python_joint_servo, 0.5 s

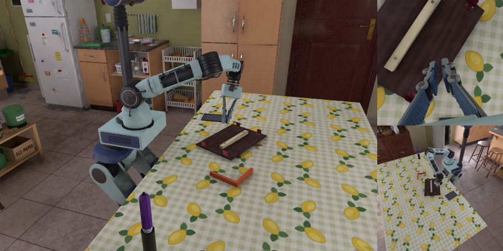R joints -3 66 72 91 118 -94 -28, 384 289 83, -8 -35 -93, -90 -38 23, 10. Torso joints 279. Base. Camera 677 -1083 726, -31 85 -43, 94 33 -3
arm.servo_j([-0.060, 1.153, 1.261, 1.595, 2.065, -1.646, -0.484])
arm.gripper.move(0.010)
torso.move(0.279)
base.move(0.000, 0.000, 0.000)

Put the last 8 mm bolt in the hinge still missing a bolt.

arm.servo_j([-0.114, 1.160, 1.219, 1.451, 2.232, -1.583, 0.048])
torso.move(0.277)
